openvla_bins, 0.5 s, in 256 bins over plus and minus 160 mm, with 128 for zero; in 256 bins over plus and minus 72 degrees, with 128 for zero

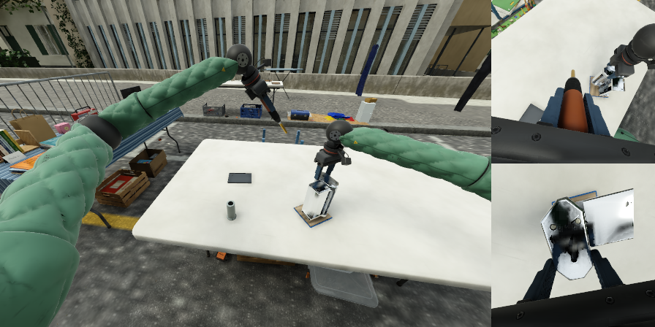R 344 51 730, -1 81 59, -92 23 -33, 55. L 99 -231 670, 58 55 60, 30 54 -79, 29. Base. Camera 666, 0 -83 -56

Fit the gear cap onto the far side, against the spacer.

128 128 128 128 128 128 104 128 128 128 128 128 128 0 128 128 128
